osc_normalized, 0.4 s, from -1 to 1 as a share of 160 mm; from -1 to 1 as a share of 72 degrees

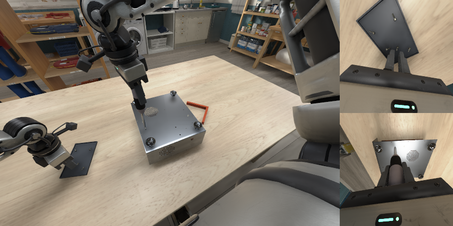R 423 -93 268, 2 -13 -99, 99 13 0, 31. L 456 210 32, 0 1 -100, -89 -46 0, 12. Base. Head -27 45. Camera 113 -37 500, 63 -33 -71, -46 -89 0

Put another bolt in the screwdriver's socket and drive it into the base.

[0.004, -0.002, -0.020, 0.000, 0.000, 0.000, 0.99, 0.000, -0.001, -0.020, 0.000, 0.000, 0.000, 0.79, 0.000, 0.000, 0.000, 0.000, 0.000]
